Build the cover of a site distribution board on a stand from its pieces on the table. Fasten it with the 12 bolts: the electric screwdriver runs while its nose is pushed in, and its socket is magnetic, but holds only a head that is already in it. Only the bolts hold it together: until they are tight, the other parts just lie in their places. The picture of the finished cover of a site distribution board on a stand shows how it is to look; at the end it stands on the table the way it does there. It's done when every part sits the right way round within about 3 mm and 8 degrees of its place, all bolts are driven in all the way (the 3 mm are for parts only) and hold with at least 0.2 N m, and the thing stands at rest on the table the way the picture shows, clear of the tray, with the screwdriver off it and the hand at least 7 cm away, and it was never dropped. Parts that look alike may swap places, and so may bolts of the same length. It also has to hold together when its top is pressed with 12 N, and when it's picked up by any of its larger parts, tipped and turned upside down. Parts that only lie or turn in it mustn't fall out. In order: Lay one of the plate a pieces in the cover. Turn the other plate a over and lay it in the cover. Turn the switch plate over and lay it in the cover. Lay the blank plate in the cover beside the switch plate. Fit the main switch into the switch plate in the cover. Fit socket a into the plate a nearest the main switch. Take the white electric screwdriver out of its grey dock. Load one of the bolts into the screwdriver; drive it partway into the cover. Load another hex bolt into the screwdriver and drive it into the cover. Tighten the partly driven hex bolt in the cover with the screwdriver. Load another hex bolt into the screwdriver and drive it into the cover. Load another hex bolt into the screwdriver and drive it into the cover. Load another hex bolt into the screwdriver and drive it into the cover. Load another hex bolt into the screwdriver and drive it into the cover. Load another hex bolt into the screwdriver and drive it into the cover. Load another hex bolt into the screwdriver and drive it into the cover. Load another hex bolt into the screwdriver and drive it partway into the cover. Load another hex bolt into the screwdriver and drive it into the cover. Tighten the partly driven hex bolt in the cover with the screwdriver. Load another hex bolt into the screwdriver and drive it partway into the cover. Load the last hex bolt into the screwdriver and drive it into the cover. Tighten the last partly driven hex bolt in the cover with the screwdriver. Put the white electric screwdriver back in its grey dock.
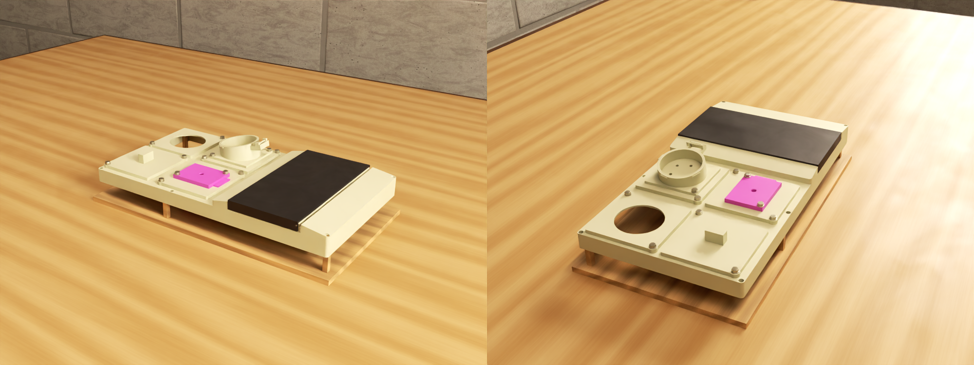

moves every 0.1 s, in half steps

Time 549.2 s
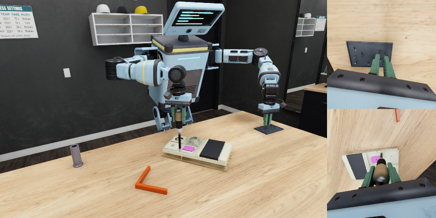C518 R511586455501600500407501536034e439526482 L650626522499600498403499478012e660528587

L506540508
R501498501 L501524501501500499500
R501500501 L500512500
hold
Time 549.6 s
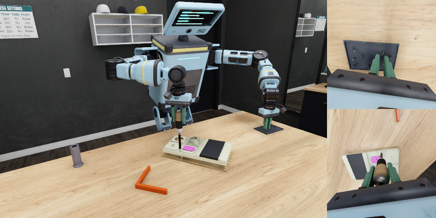C518 R512586455501600500407501536034e439526482 L651632523500600501403500476012e659532585

R499500501 L500502500
R497500500 L500502500
R499500499
R500500500
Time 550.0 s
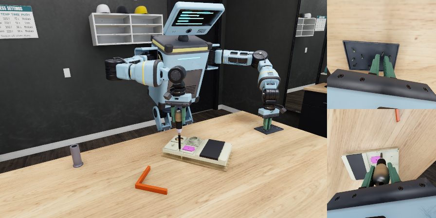C518 R511587455501600500407501536034e439526482 L651632523500600501403500476012e659532585

hold
hold
hold
hold
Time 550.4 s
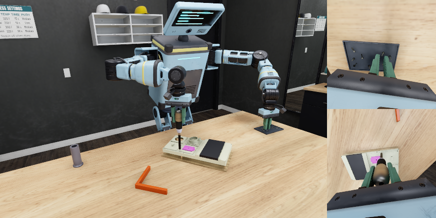C518 R511587455501600500407501536034e439526482 L651632523500600500403500476012e659532585

hold
hold
hold
hold
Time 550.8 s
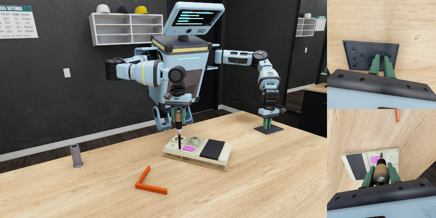C518 R511587455501600500407501536034e439526482 L651632523500600500403500476012e659532585

hold
hold
hold
hold
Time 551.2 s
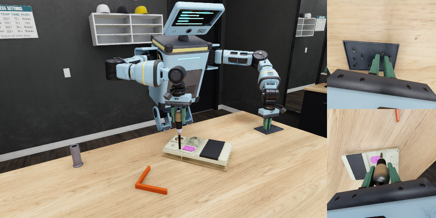C518 R511587455501600500407501536034e439526482 L651632523500600500403500476012e659532585

hold
hold
hold
hold
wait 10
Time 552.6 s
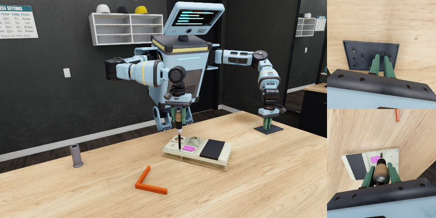C518 R511587455501600500407501536034e439526482 L651632523500600500403500476012e659532585

hold
hold
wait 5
L500504500
R500500500 L500508500
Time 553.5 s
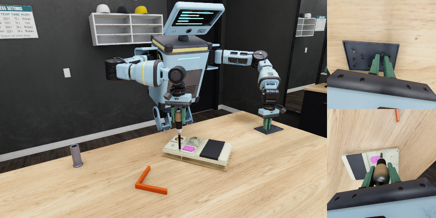C518 R511587455501600500407501536034e439526482 L651633523500600500403500476012e658532585

L500508500
R500500497 L500506500
R500500497 L499506501
R501502499 L499506501
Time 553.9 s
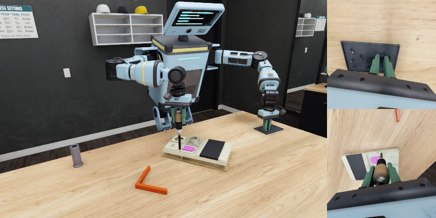C518 R511587454501600500407501536034e439527482 L651634523500600501403500476012e658533584

R500502500 L500506500
hold
hold
hold
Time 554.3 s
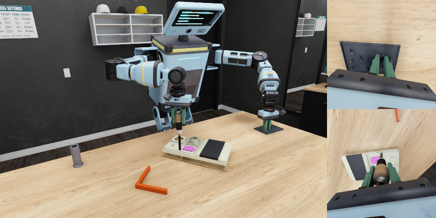C518 R511588454501600500407501536034e439527482 L651635523500600500403500476012e658534584

L500500500499500499488
R500500500
hold
hold
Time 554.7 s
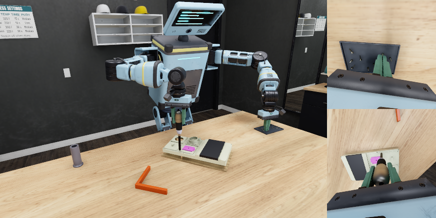C518 R511588454501600500407501536034e439527482 L651635523501600500403501476001e658533584

R501498499
R501500499e503492500
hold
R501498501
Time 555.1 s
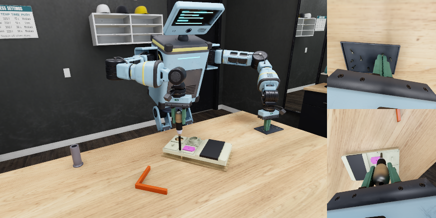C518 R512588454501600500407501536034e439526482 L651635523501600500403501476001e658533584

R500500503
R497500503
hold
R499500499
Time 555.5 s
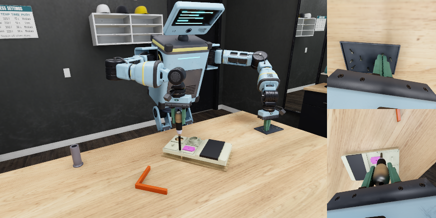C518 R511588454501600500407501536034e439526482 L651635523501600500403501476001e658533584

hold
R500500500
hold
hold
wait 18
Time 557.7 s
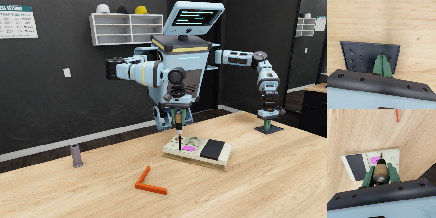C518 R511588454501600500407501536034e439526482 L651635523501600500403501476001e658533584

hold
hold
hold
hold
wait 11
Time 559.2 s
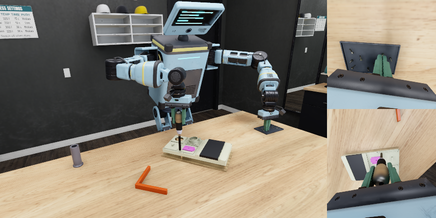C518 R511588454501600500407501536034e439526482 L651635523501600500403501476001e658533584

R500502500 L496484496499502501500
R500504500 L488464492494504503500
R500508500 L468456484487508505500
R500512500 L444462481478514506500
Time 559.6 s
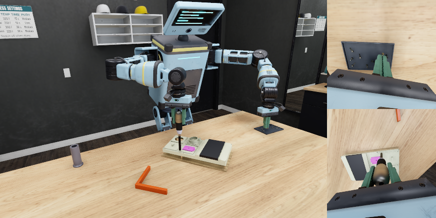C518 R512588454501600500407501536034e439526482 L648629521499600495402498480001e659530586

L430468478471520508500
L429472480469520510500e511490527
L427476481471520511500
L426478480469520512500
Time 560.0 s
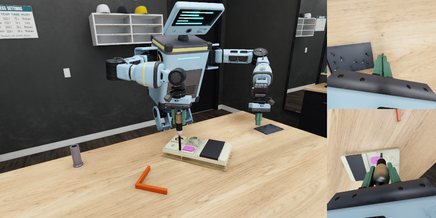C518 R512589454501600500407501536034e439526482 L633622517490596474401489496001e661528592

R500508500 L426478477468520511500
L427476479469522510500e503506511
L430476478469522510500
R500508500 L430476478469520510500
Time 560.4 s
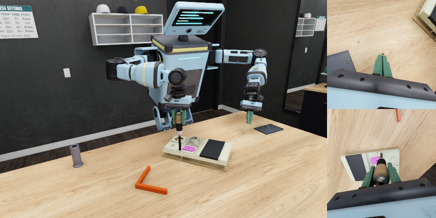C518 R512589454501600500407501536034e440527482 L617617512478587455403483515001e662530594

L429476480469520510500
L426474480469520510500e497528503
L426476480469520510500
L424476481468520511500
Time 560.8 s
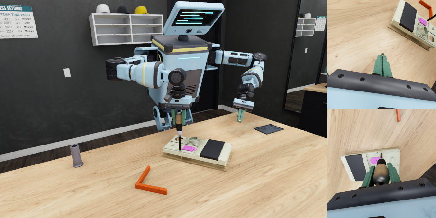C518 R512589454501600500407501536034e440527482 L601612508464573442408482533001e662537595

R500508500 L426476480468520511500
L426474480469520510500
R500508500 L429472480469520510500
L430472481469520510500
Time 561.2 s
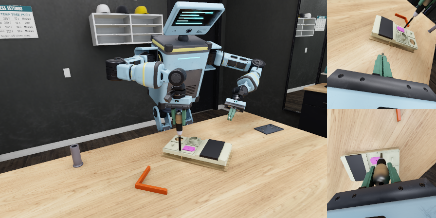C518 R512589454501600500407501536034e440527482 L585606504450555433415485551001e659548595

L430472484469520510500e479560499
L426470483469522510500
R501508501 L427472481469520510500e470556488
L427470481469520510500
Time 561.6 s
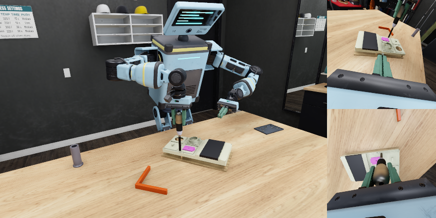C518 R512589454501600500407501536034e440527482 L569600501436536432425493566001e654559593

L436474487472518509500
R500508500 L449480490478514506500
R500508500 L469488495487508505500
R500508500 L489494500
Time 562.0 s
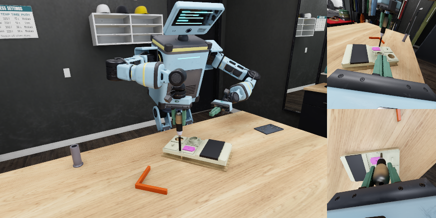C518 R512589454500600500407501536034e440527482 L558595499428521434433501574001e649565589

hold
R501508501 L501498501500500500500
hold
hold
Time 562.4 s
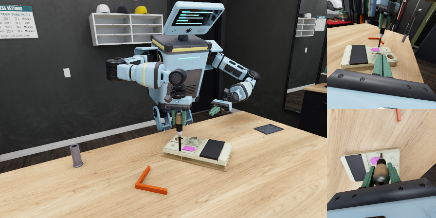C518 R512590454500600499407500536034e440527482 L558595499428521434433501574001e649565589

hold
R501506499
hold
hold
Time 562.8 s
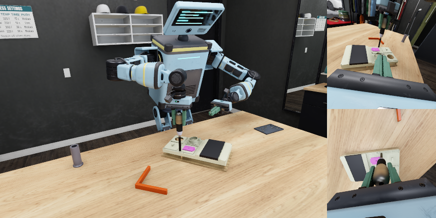C518 R512590454500600500406500535034e440527482 L558595499428521434433501574001e649565589

hold
hold
hold
hold
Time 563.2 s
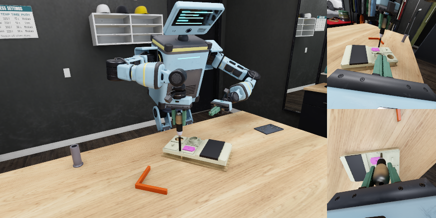C518 R512590454500600500407500536034e440527482 L558595499428521434433501574001e649565589

hold
hold
hold
hold
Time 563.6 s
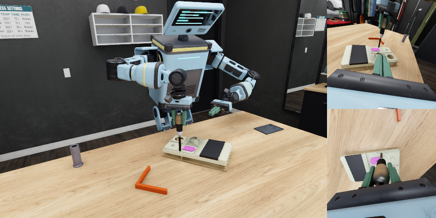C518 R512590454500600500407500536034e440527482 L558595499428521434433501574001e649565589

R503500500500500500500
R507496501500500503500
R514496505496500510500
R523498508495500517500
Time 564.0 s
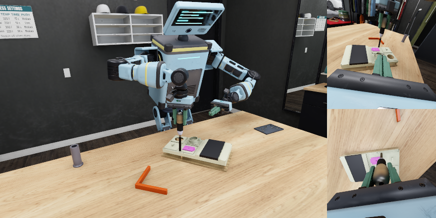C518 R513589455496600499407497536034e443526481 L558595499428521434433501574001e649565589

R529500510494500521500
R532500513492500523500
R530502515492500523500
R530506515492500523500
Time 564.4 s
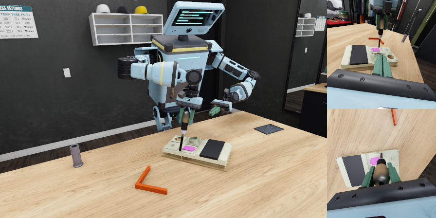C518 R519590457478597493409483536034e457525477 L558595499428521434433501574001e649565589

R530508512491500524500
R529510510492500526500
R530512509492500526500
R529512510492500523500e577494503 L500500500
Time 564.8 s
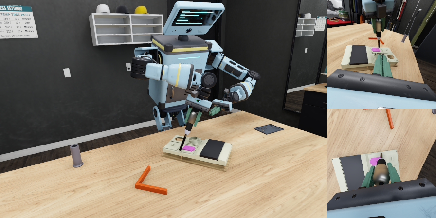C518 R526592459460591487413467538034e473526476 L558595499428521434433501574001e649565589

R526512510492500520500e572484507
R523510508493500516500e564482508
R517504505495500512500e547484508
R510494501497498506500
